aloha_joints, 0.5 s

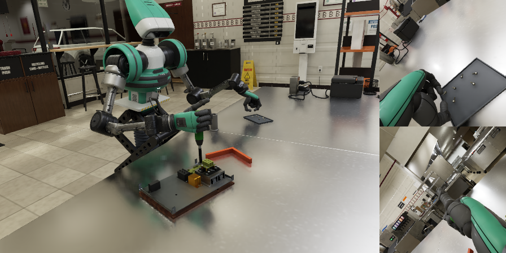R joints 11 35 12 96 116 -30 11, 598 -331 218, 49 87 6, 86 -50 12, 0, tips 66 95 80, 22 46 77, 5 44 76, -11 41 75, -29 45 75. L joints 22 19 -8 109 -10 -97 53, 526 310 30, 0 0 -100, -67 -74 0, 6, tips 17 -32 106, 18 -62 108, 7 -43 74, -10 -40 66, -21 -39 59. Torso joints 208. Base. Camera 1034 -1159 484, -51 80 -32, 85 52 -6
[0.391, 0.330, -0.146, 1.897, -0.174, -1.693, 0.920, 0.06, 0.017, -0.032, 0.106, 0.018, -0.062, 0.108, 0.007, -0.043, 0.074, -0.010, -0.040, 0.066, -0.021, -0.039, 0.059, 0.194, 0.616, 0.208, 1.674, 2.018, -0.521, 0.195, 0.00, 0.066, 0.095, 0.080, 0.022, 0.046, 0.077, 0.005, 0.044, 0.076, -0.011, 0.041, 0.075, -0.029, 0.045, 0.075, 0.208, 0.000, 0.000, 0.000]

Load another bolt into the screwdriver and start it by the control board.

[0.391, 0.331, -0.145, 1.896, -0.174, -1.693, 0.920, 0.07, 0.017, -0.032, 0.106, 0.018, -0.062, 0.108, 0.007, -0.043, 0.074, -0.010, -0.040, 0.066, -0.022, -0.039, 0.059, 0.196, 0.617, 0.205, 1.669, 2.016, -0.523, 0.193, 0.00, 0.064, 0.095, 0.080, 0.022, 0.046, 0.074, 0.005, 0.045, 0.073, -0.012, 0.042, 0.072, -0.029, 0.045, 0.074, 0.208, 0.000, 0.000, 0.000]
